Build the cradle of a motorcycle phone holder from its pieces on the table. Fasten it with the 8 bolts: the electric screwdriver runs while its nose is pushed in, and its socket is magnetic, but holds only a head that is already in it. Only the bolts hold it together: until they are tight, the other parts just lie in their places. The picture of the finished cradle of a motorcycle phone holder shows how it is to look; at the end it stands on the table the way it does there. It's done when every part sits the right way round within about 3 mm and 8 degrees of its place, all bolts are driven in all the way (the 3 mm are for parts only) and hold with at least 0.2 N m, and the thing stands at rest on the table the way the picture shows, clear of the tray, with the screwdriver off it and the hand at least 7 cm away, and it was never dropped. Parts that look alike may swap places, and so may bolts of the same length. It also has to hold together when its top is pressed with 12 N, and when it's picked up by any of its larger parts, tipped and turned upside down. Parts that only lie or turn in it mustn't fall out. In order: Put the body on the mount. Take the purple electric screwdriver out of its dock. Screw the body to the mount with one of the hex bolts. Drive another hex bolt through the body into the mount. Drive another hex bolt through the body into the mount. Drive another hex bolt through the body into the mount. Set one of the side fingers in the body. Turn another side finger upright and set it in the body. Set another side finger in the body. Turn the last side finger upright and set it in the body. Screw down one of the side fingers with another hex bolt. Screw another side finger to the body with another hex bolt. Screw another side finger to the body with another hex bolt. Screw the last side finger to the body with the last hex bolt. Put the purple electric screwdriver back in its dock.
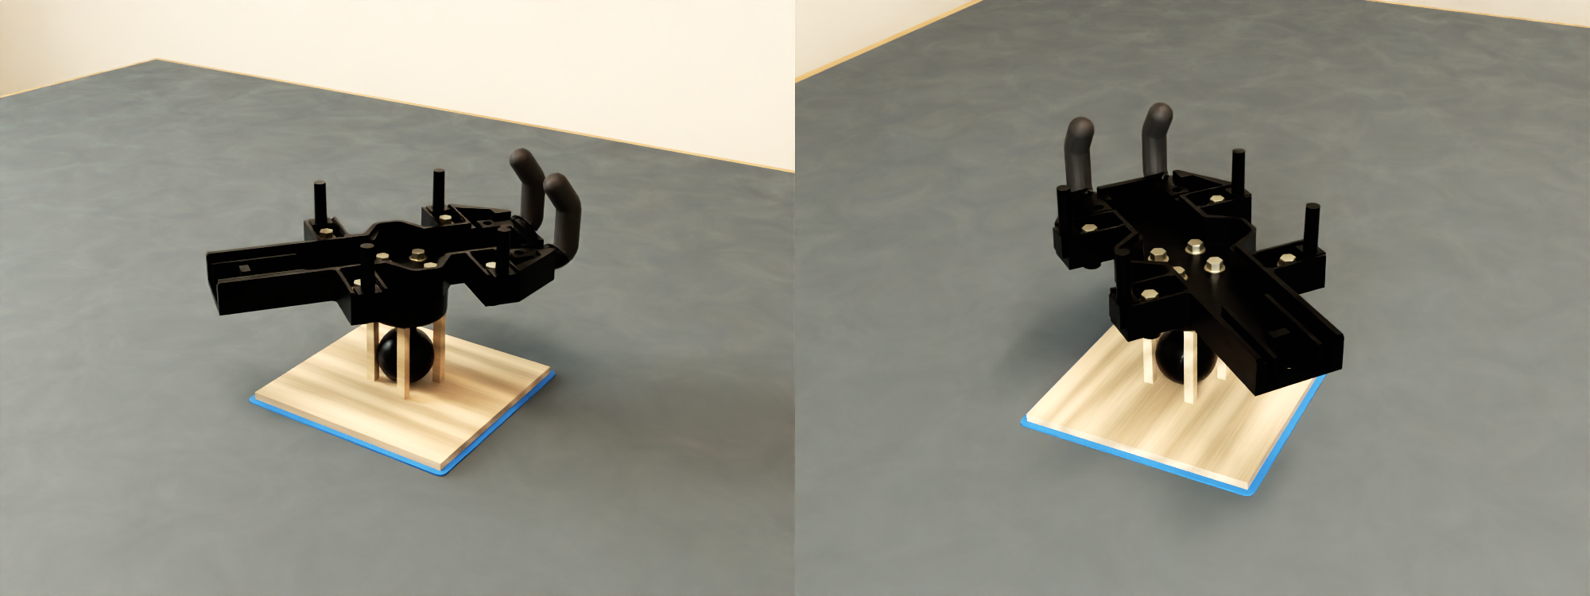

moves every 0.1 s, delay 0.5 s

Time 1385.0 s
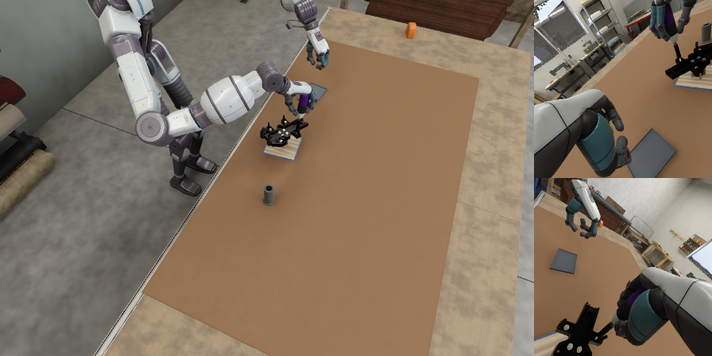C553 R533760536514599494590490543025t521537652i533582654m509583653e401739488 L556772622500600500434500575002t524458634i527425636m509446593e494716747

R494500496504500496500
R494501495504500496500
R496501496503500497500
R498502498
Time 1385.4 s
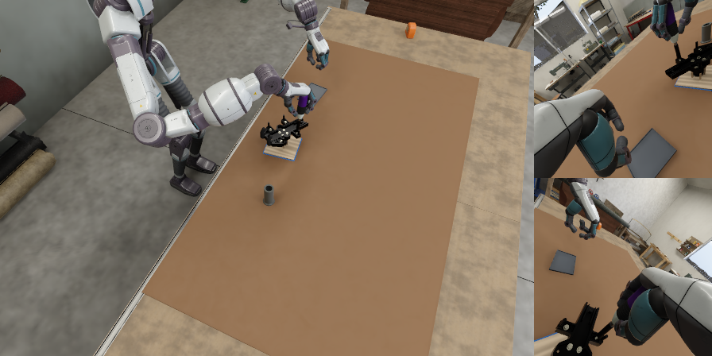C553 R532760535517598496590486542025t521537652i533582654m509583653e397740488 L556772622499600500434500575002t524458634i527425636m509446593e494716747

R499503500
R500502501 L500500500
R500501501
hold
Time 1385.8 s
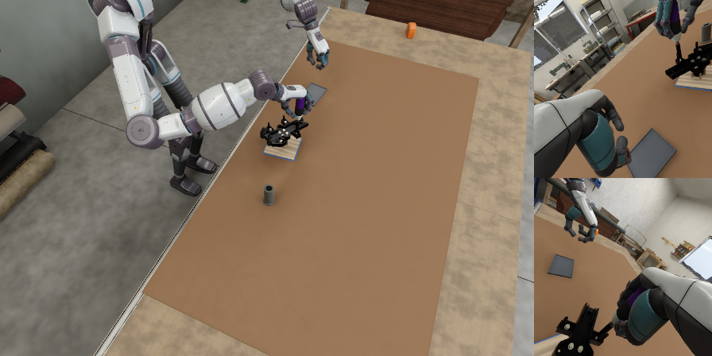C553 R530761533522597501589479541025t521537652i533582654m509583653e391741487 L556772622499600500434500575002t524458634i527425636m509446593e494716747

hold
hold
hold
hold
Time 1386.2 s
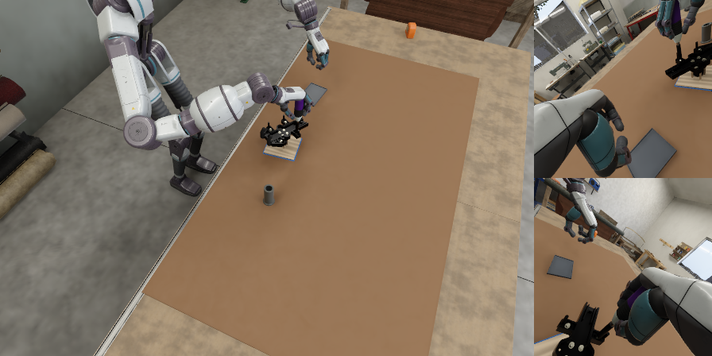C553 R530762533524597503588477541025t521537652i533582654m509583653e390742487 L556772622499600500434500575002t524458634i527425636m509446593e494716747

hold
Rm500488495
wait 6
R499500500
R499504500
R500507500
R500509500
hold
R500506499
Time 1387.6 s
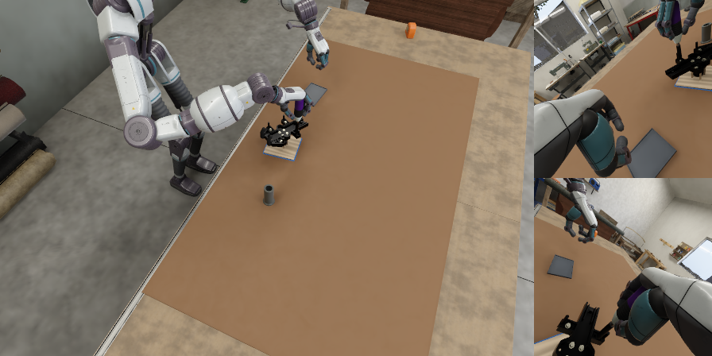C553 R530762533524597502588478541025t521537652i533582654m509583653e390742487 L556772622499600500434500575002t524458634i527425636m509446593e494716747

R500506499
R500506500
R500506501
R499506500
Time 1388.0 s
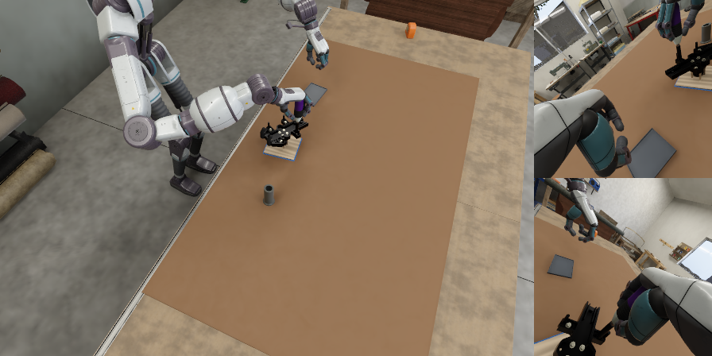C553 R530763533524597503588477541025t521537652i533582654m509583653e389743487 L556771622500600500434500575002t524458634i527425636m509446593e494716747

hold
R500505499
Rt503522493
hold
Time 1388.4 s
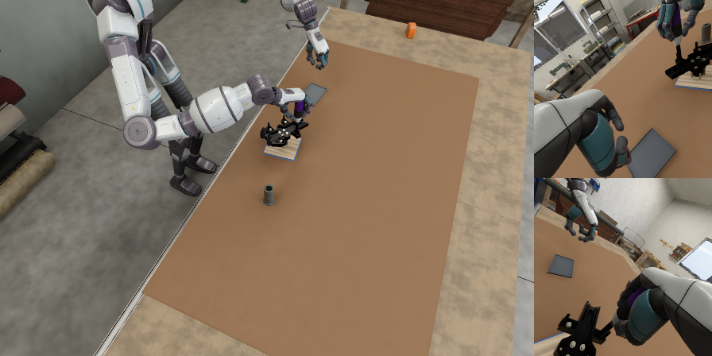C553 R530763533524597503588477541025t521537652i533582654m509583653e389743487 L556772622500600500434500575002t524458634i527425636m509446593e494717747

hold
Rt502522493
hold
R500505500e500506505
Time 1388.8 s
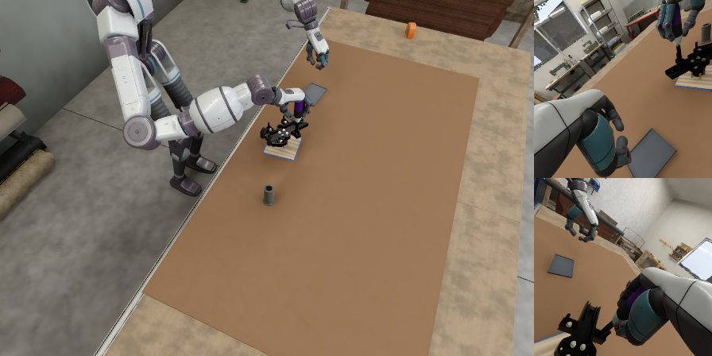C553 R529764533524597502588477541025t521537652i533582654m509583653e389743487 L556772622500600500434500575002t524458634i527425636m509446593e494717747

hold
R500506500
hold
hold
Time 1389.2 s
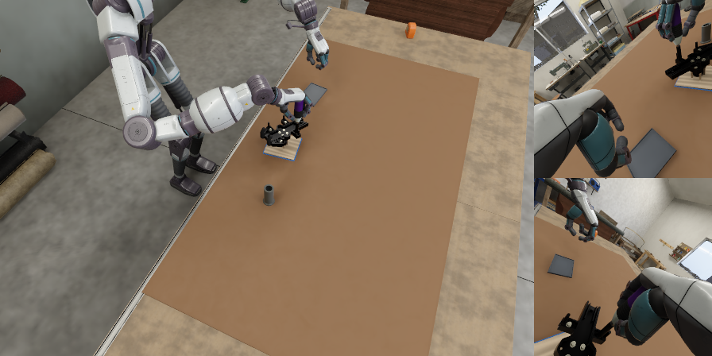C553 R529764533524597503588477541025t521537652i533582654m509583653e389743487 L556771622500600500434500575002t524458634i527425636m509446593e494717747

hold
hold
hold
R500505499
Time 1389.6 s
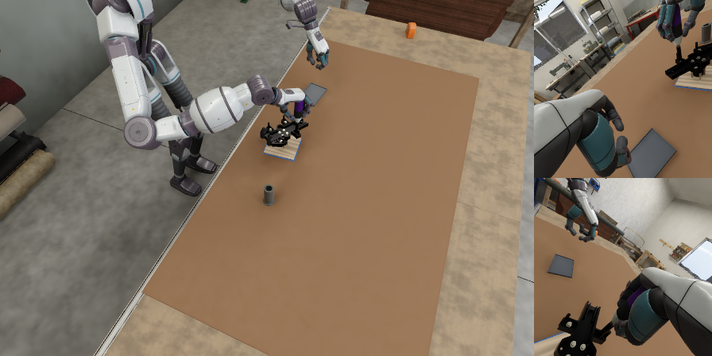C553 R529764533524597503588477541025t521537652i533582654m509583653e389744488 L556771622500600500434500575002t524458634i527425636m509446593e494716747

hold
R500505500
R500505500
hold
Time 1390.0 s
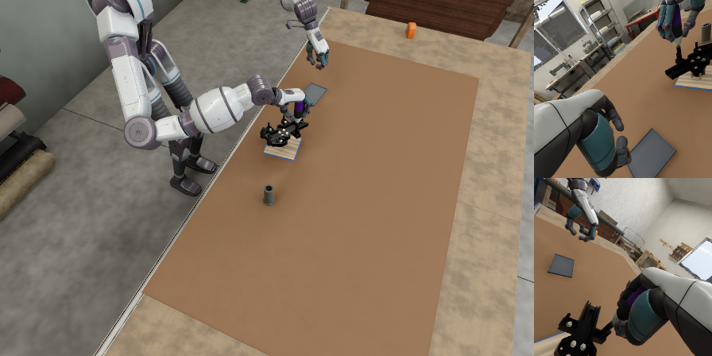C553 R529764533524597502588477541025t521537652i533582654m509583653e389744488 L556771622500600500434500575002t524458634i527425636m509446593e494716747

hold
R500505499
hold
R500505500
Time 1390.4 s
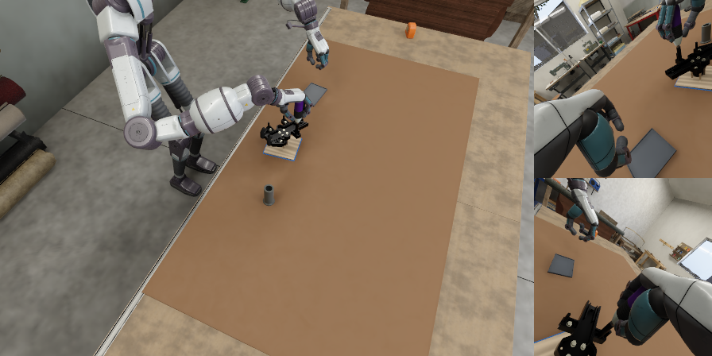C553 R529764533524597503588477541025t521537652i533582654m509583653e389744488 L556771622500600500434500575002t524458634i527425636m509446593e494716747

R500505500
hold
hold
R500505499
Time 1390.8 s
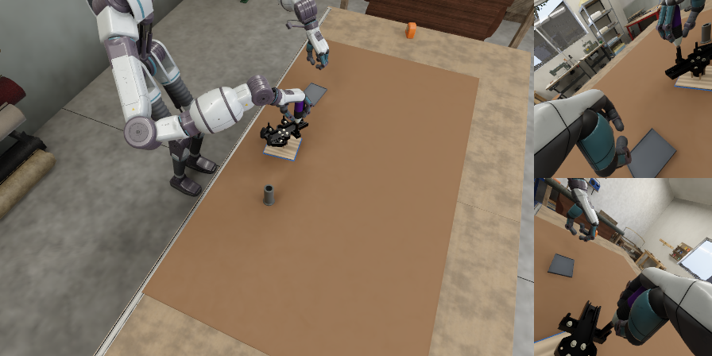C553 R529764533524597502588477541025t521537652i533582654m509583653e389744488 L556771622500600500434500575002t524458634i527425636m509446593e494716747

hold
R500505498t508523493i498491498
hold
Ri498490497
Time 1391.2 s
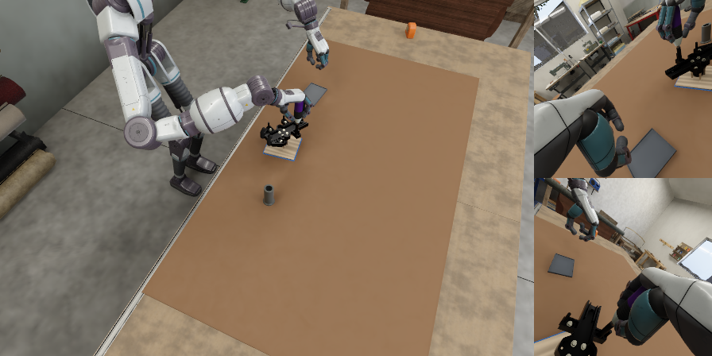C553 R529765533524597502588477541025t521537652i533582654m509583653e389744488 L556771622500600500434500575002t524458634i527425636m509446593e494716747

R500505500i498489497
hold
hold
hold
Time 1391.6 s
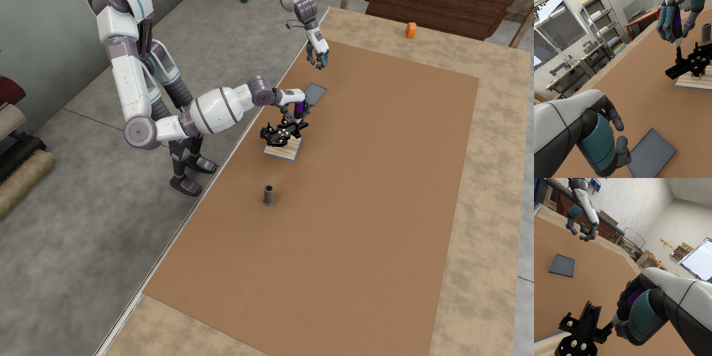C553 R530765533524597503588477542025t520537652i533582654m509583653e389744488 L556771622500600500434500575002t524458634i527425636m509446593e494716747

hold
hold
hold
hold
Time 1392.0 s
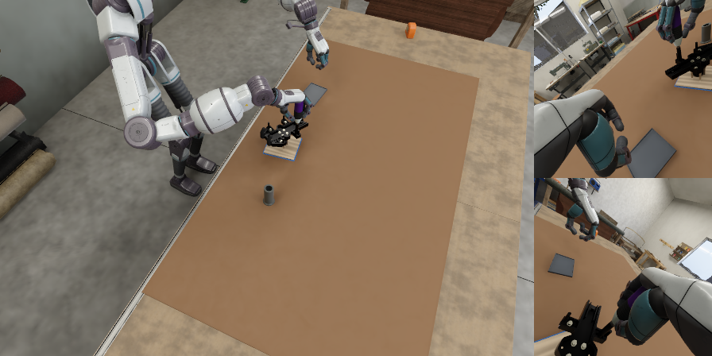C553 R529765533524597502588477541025t520537652i533582654m509583653e389744488 L556771622500600500434500575002t524458634i527425636m509446593e494716747

Rt505522493
hold
hold
hold
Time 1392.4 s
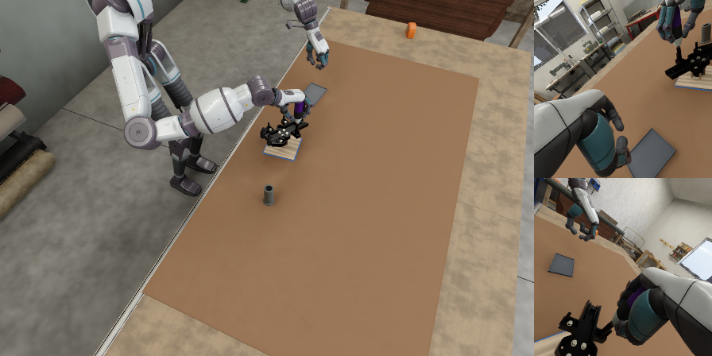C553 R529765533524597502588477541025t520537652i533582654m509583653e389744488 L556771622500600500434500575002t524458634i527425636m509446593e494716747

hold
hold
hold
hold
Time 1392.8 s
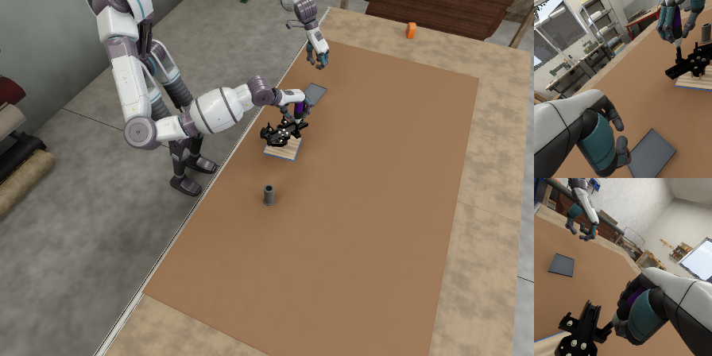C553 R529765533524597502588477541025t521537652i533582654m509583653e389744488 L556771622500600500434500575002t524458634i527425636m509446593e494716747

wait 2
R500504500
R500501499
R500498499
R500495500
R500492500
R500488500
R499484500
R498488500m500489496
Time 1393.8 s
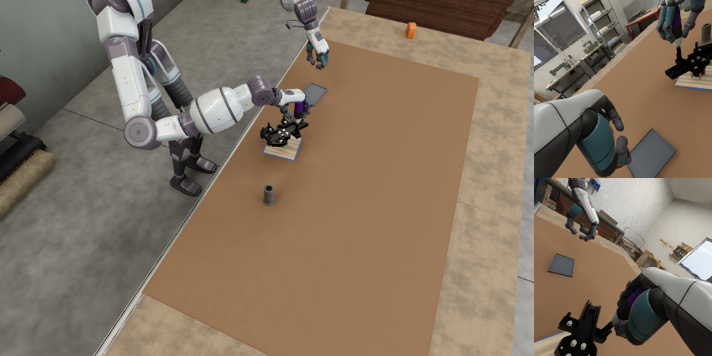C553 R530764533524597502588477541025t521537652i533582654m509583653e389744488 L556771622500600500434500575002t524458634i527425636m509446593e494716747

R499493500
R500496500
Rt502523492
hold
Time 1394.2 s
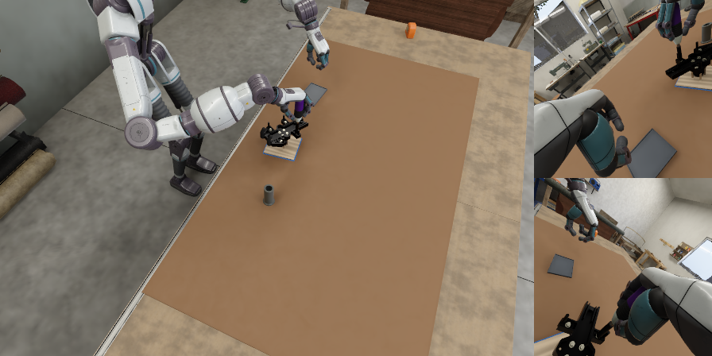C553 R530762533524597502588477541025t522537652i533583654m509583653e390743488 L556771622500600500434500575002t524458634i527425636m509446593e494716747

hold
hold
hold
hold
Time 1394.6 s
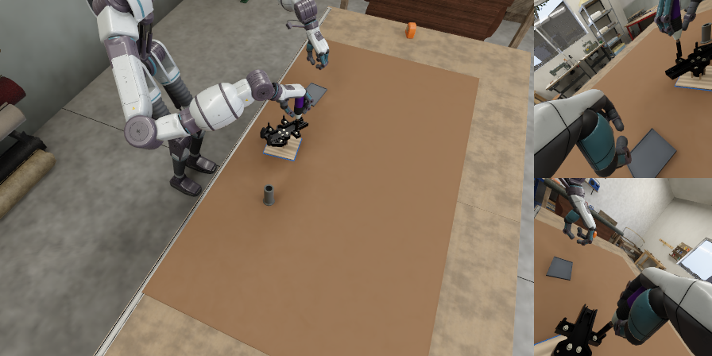C553 R529758533524597502588478541025t523537652i533583654m509583653e390742487 L556771622500600500434500575002t524458634i527425636m509446593e494716747

hold
hold
hold
hold
